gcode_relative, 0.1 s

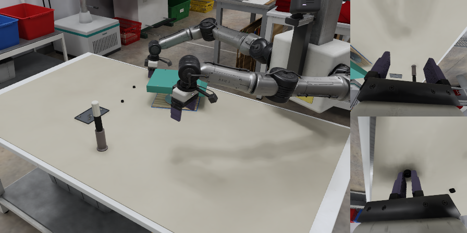R 323 -806 18, 12 -8 -99, 56 83 0, 15. L 671 -53 259, 3 -13 -99, 96 29 0, 80. Base. Camera 1321 771 899, -50 -68 -53, -80 60 -1

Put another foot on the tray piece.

T1 G91 G1 X0.0 Y0.0 Z5.0 A0.0 B0.0 C0.0 S14.8
